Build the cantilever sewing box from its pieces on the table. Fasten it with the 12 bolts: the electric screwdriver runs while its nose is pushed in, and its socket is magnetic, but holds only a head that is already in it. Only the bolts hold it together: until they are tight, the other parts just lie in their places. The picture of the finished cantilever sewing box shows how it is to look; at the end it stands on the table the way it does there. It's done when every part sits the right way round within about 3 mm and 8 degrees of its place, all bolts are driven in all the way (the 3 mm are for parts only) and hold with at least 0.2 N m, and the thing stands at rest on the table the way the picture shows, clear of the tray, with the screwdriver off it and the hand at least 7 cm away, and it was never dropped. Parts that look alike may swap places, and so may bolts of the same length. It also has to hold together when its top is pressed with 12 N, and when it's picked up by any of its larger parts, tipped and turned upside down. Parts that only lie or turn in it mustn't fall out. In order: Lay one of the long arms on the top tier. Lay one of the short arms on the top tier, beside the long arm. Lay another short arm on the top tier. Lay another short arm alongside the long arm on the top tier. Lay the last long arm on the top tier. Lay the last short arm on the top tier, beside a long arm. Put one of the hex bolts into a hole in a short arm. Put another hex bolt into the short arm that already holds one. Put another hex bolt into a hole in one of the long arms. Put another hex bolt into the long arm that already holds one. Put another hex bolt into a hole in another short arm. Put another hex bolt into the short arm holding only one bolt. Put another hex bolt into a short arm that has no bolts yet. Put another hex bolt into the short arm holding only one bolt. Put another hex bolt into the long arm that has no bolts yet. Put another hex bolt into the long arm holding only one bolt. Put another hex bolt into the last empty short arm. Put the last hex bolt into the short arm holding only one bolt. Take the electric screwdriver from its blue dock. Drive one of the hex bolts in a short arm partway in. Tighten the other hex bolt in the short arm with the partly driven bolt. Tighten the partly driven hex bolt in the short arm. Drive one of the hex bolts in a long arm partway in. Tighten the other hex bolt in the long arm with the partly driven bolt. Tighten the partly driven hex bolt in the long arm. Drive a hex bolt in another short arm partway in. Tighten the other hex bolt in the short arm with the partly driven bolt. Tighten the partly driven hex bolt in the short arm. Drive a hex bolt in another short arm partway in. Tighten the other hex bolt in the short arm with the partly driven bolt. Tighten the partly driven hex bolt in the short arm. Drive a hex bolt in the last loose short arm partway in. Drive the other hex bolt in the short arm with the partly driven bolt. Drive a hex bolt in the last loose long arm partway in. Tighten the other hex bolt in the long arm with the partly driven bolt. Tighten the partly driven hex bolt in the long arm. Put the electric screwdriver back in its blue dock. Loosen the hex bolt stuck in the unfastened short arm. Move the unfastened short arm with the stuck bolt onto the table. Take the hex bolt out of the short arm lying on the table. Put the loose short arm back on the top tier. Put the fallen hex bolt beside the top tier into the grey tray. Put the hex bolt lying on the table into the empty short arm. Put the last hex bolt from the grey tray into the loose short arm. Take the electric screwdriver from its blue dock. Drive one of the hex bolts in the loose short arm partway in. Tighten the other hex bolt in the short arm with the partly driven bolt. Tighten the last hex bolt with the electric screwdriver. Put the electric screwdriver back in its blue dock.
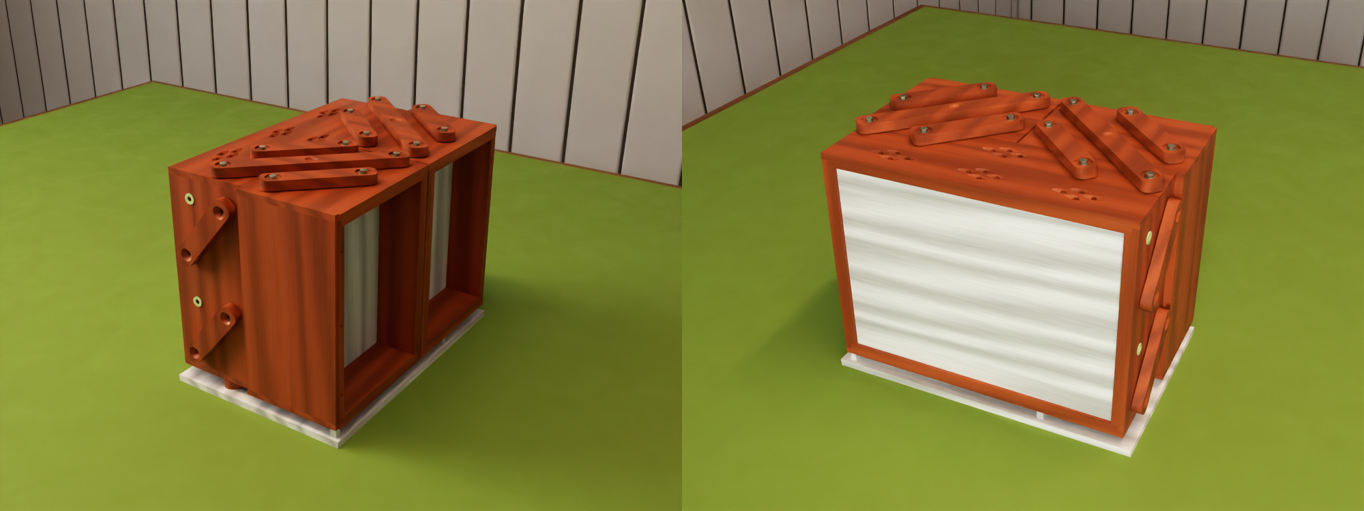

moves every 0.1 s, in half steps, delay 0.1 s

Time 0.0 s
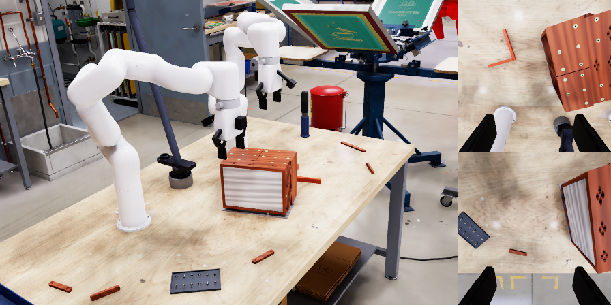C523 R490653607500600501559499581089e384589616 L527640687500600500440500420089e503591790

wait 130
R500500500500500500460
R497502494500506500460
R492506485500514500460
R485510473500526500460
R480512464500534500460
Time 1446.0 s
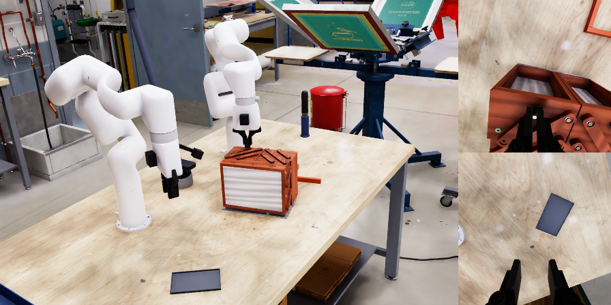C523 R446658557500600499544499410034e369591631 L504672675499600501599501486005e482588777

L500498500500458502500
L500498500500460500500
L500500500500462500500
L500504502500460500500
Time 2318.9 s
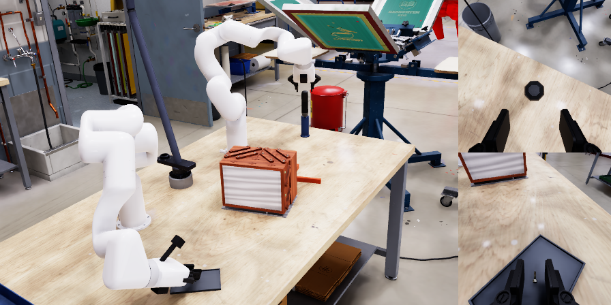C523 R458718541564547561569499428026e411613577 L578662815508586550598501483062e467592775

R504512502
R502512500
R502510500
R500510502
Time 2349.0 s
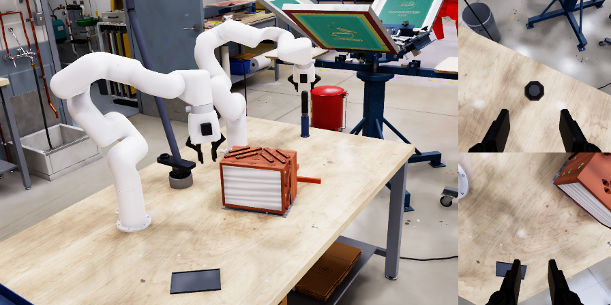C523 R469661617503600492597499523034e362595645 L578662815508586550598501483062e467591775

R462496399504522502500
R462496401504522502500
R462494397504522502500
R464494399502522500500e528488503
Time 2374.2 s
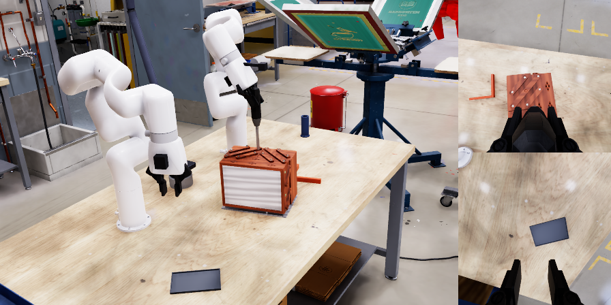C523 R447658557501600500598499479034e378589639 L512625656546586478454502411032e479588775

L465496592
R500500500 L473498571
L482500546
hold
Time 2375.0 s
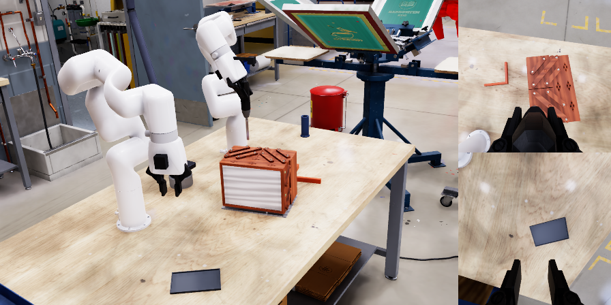C523 R447658557501600500598499479034e378589639 L504624677547586479455502411032e473596795

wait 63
L498502500
L494506499
L492508499
L490506499
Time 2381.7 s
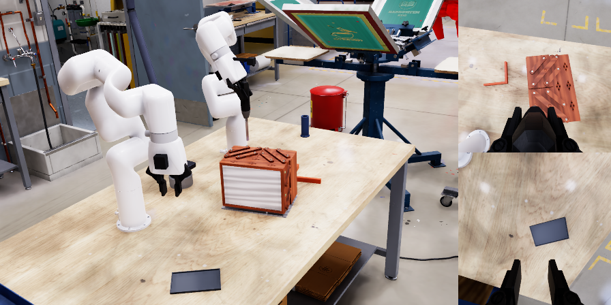C523 R447658557501600500598499479034e378589639 L504625677547586479455502411032e473596795

L494504499
L496502498
L500502500
hold
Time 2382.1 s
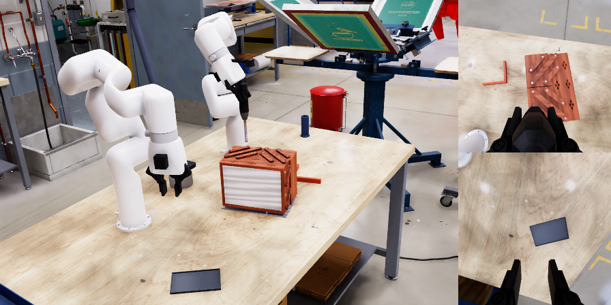C523 R447658557501600500598499479034e378589639 L503627676547586478455502411032e473596795

hold
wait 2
L500500500
hold
hold
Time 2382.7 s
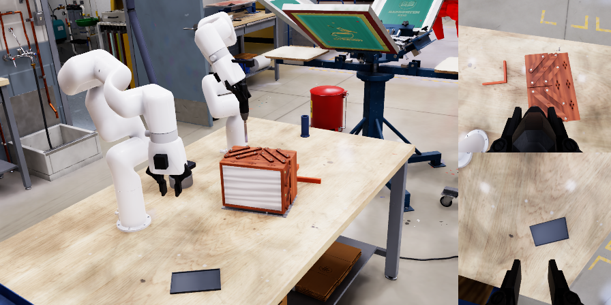C523 R447658557501600500598499479034e378589639 L503627677547586478455502411032e473596795

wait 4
L500500500
hold
hold
hold
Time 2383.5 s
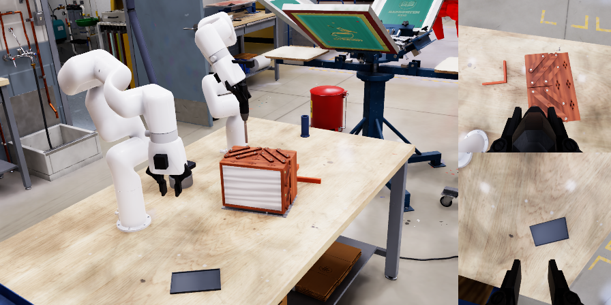C523 R447658557501600500598499479034e378589639 L503627677547586479455502411032e473596795

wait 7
Le562486502
hold
hold
L496500500
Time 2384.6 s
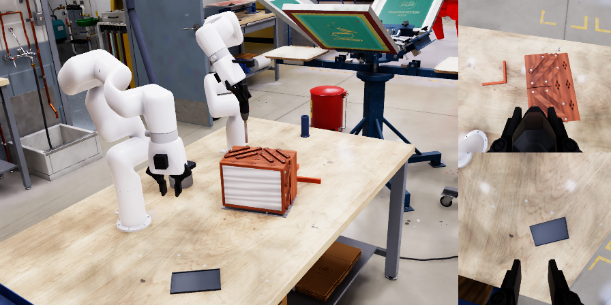C523 R447658557501600500598499479034e378589639 L503627677547586478455502411032e480594795

hold
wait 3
L500498500
hold
hold
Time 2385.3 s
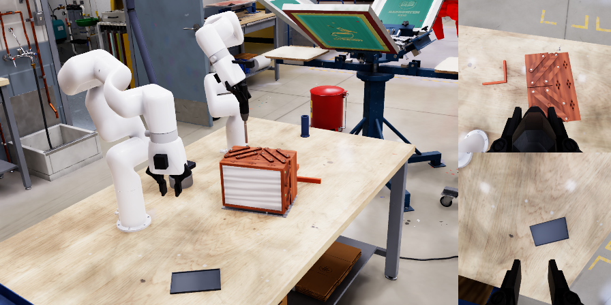C523 R447658557501600500598499479034e378589639 L503628677547586479455502411032e480594795

hold
hold
Le508498499
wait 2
L500500500
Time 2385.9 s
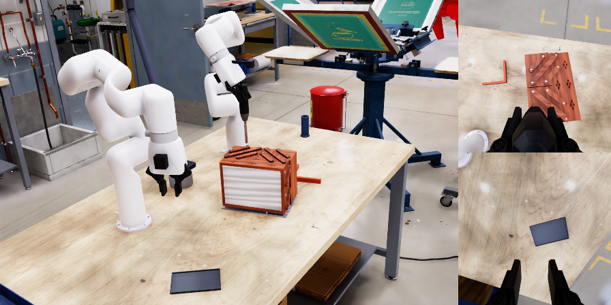C523 R447658557501600500598499479034e378589639 L503628677547586479455502411032e481594795

hold
hold
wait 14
L500500500
hold
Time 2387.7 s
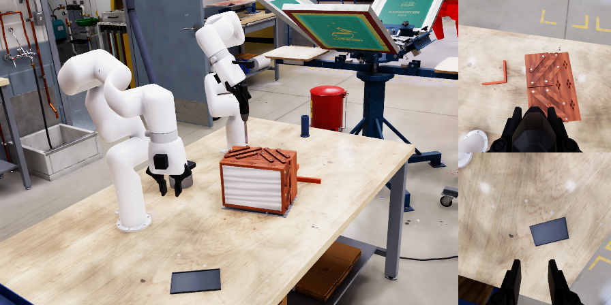C523 R447658557501600500598499479034e378589639 L503628677547586479455502411032e481594795

hold
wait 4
Le512498499
hold
hold
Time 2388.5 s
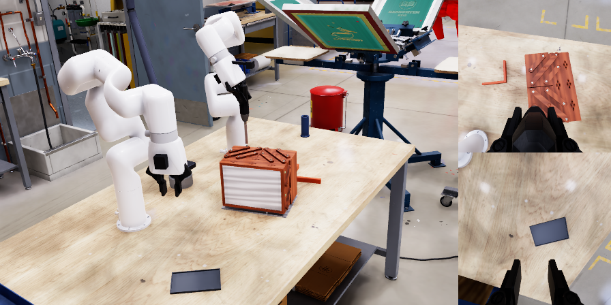C523 R447658557501600500598499479034e378589639 L503628677547586478455502411032e482594795

hold
L498498500
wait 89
L500500500
hold
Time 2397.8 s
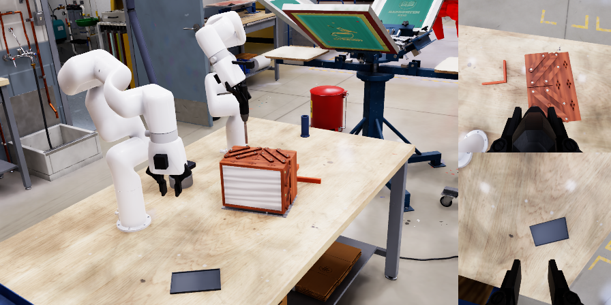C523 R447658557501600500598499479034e378589639 L503628677547586479455502411032e483594795

hold
hold
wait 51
L500492500
L500484500
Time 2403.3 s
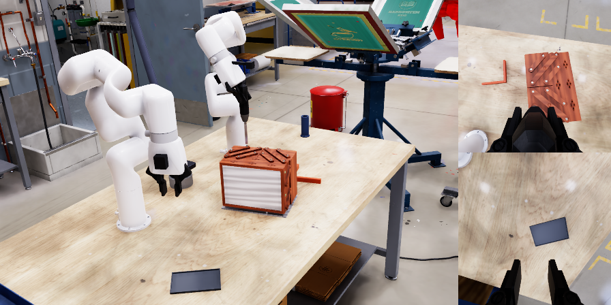C523 R447658557501600500598499479034e378589639 L503628677547586479455502411032e483594795

L500480500
L500482500
hold
hold
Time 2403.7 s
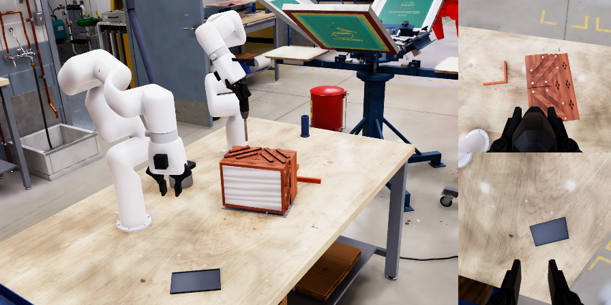C523 R447658557501600500598499479034e378589639 L503625677546586478455502411032e483593795

hold
hold
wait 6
Le512498499
hold
